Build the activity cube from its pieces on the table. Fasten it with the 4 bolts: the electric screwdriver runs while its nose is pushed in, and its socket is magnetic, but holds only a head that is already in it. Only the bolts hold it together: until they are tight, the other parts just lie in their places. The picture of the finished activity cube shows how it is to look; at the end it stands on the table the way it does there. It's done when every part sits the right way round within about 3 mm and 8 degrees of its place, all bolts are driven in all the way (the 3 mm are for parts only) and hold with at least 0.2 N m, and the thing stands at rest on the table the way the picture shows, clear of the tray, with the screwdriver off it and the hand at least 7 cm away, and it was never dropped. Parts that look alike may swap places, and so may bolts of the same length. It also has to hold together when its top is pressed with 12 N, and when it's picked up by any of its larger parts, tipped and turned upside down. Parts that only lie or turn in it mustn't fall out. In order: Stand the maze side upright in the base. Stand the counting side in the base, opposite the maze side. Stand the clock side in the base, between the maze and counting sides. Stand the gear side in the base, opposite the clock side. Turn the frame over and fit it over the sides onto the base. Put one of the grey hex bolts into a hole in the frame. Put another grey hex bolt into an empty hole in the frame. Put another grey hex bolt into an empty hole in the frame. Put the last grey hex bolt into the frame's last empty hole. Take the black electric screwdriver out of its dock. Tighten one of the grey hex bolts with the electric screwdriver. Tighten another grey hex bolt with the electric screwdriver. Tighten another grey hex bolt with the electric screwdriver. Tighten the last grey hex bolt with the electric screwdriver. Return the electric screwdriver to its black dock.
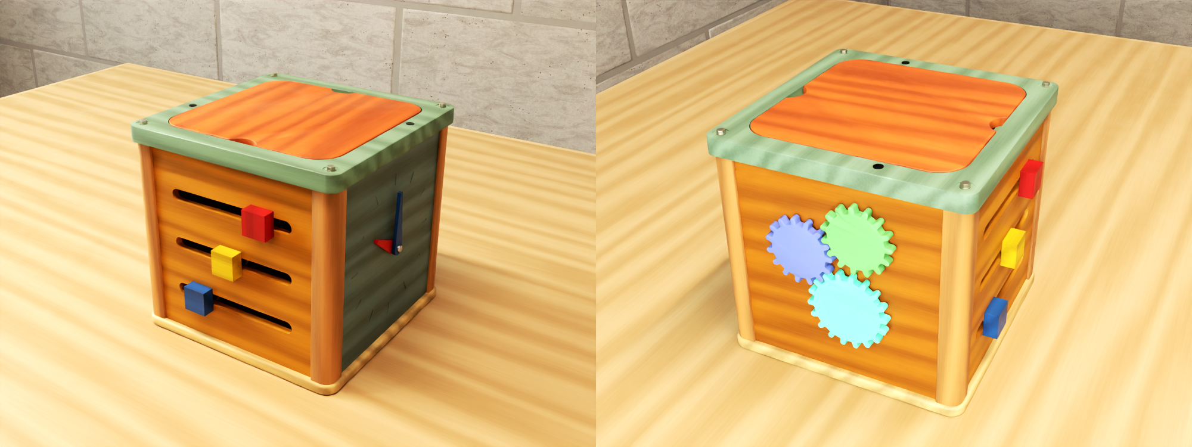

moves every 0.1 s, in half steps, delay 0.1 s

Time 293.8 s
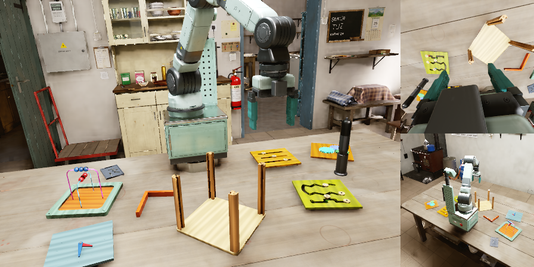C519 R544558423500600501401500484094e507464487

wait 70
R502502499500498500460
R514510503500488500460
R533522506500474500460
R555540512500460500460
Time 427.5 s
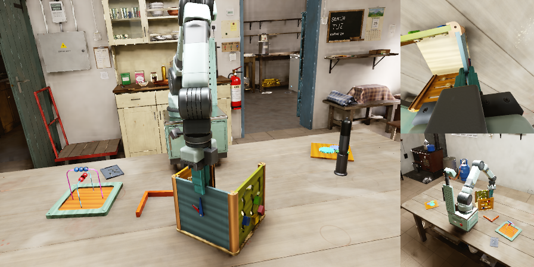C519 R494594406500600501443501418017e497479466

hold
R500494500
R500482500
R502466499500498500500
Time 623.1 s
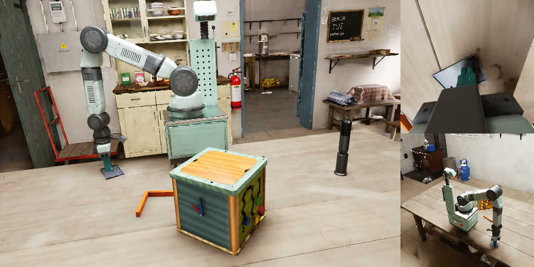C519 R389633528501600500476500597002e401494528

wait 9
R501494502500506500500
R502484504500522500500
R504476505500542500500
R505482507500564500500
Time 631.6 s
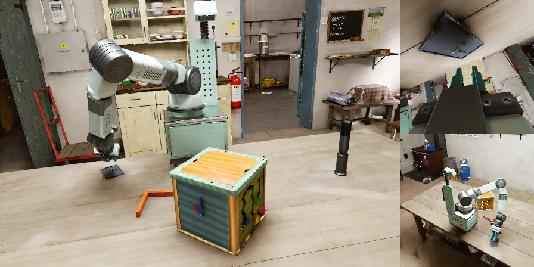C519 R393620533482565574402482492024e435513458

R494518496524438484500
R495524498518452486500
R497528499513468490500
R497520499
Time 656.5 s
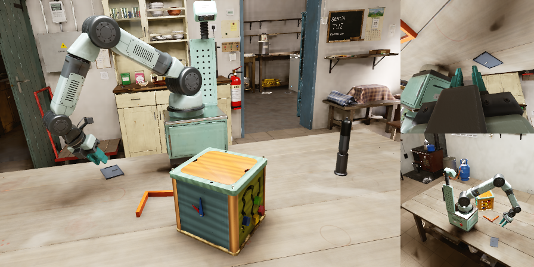C519 R399606493535581547407523530024e419491485

R488542602534536499500
R492544598534536499500
R498548591533534497500
R504550578533532497500
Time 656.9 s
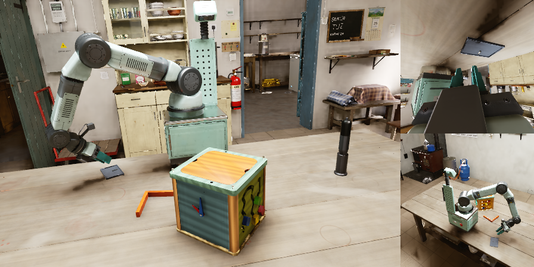C519 R396615514549568554419513557024e409505487

R507552560529528497500
R505546533520518496500
R502530514510508498500
R500516504
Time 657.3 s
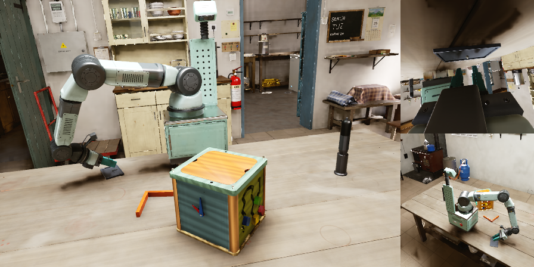C519 R396625526561556556432502573024e402522489

hold
R500500500500500500500
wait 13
R500500500500500500489
R499502498500502500500
R497506499
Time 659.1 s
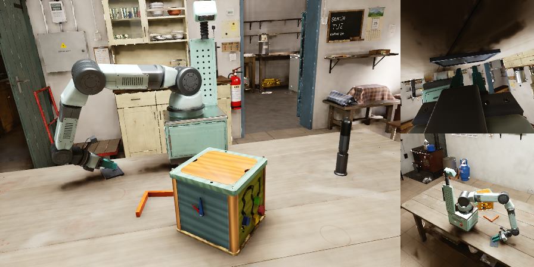C519 R396627527562555556433500574024e402524489

R497508499500502500500
R497510499
R498510501
R498508501
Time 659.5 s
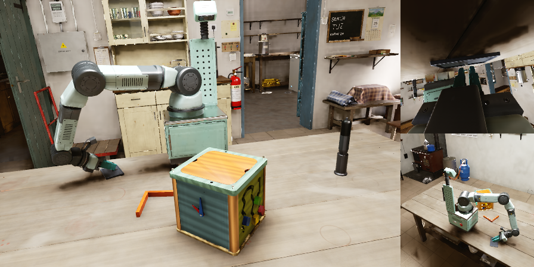C519 R396628527563555555434500575013e401526489

R498506501
hold
R500502500
R499502498
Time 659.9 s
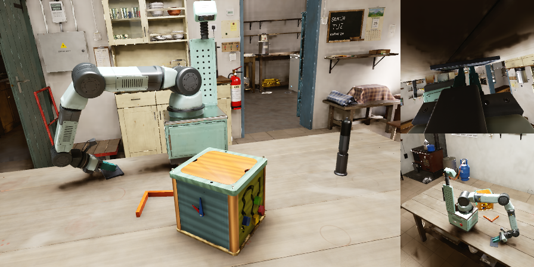C519 R396630527563555555434500575013e401527490

R499504498
R500504500
R500504500
R500504500
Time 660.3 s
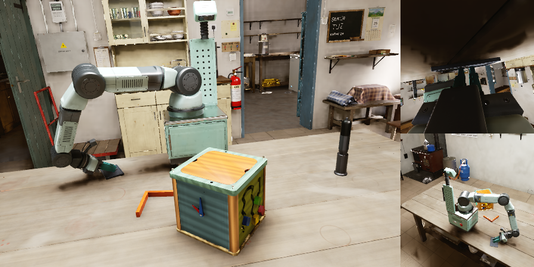C519 R396630527563555555434500575013e401528490

R500500500
hold
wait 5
R500500500500500500487
hold
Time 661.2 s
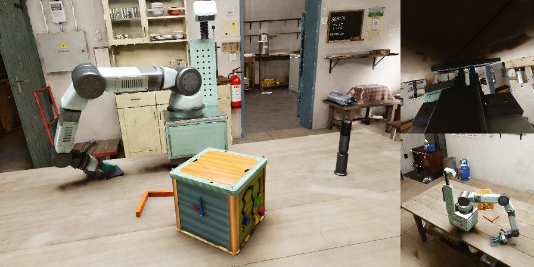C519 R396630527563555555434500575013e401528490

hold
hold
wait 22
R499494498
R500476494502498506500
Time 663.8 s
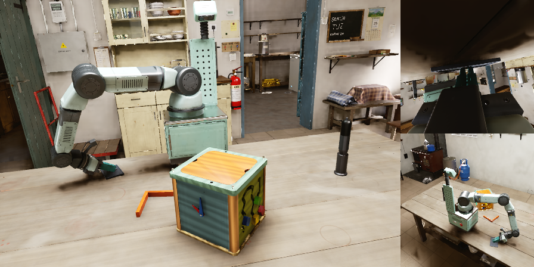C519 R396630527563555555434500575006e401528490

R500456485503496512500
R504442462507494523500
R509436438508492531500
R518442422508492536500
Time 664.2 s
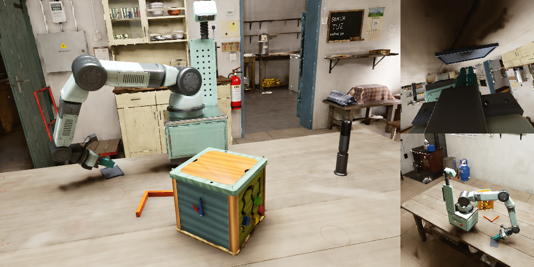C519 R396623523556559558432493573006e406518485

R526448414506492536500
R532454414504494535500
R538456413501494534500
R542460416498496531500
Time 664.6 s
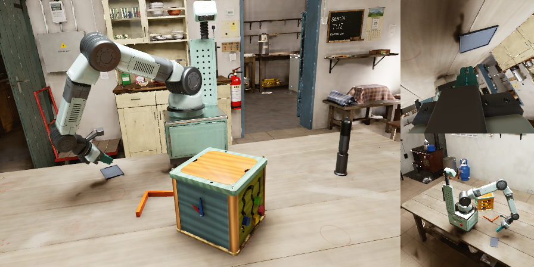C519 R401611506536568563433472569006e424503472

R545460415495496530500
R549462420492498529500
R558464420491498530500
R562466425490500528500
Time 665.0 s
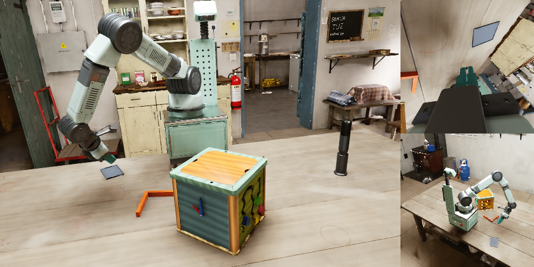C519 R410603489518577562439459568006e444491465

R568466427489500526500
R574466431486500523500
R579466435485500521500
R585468439482500520500
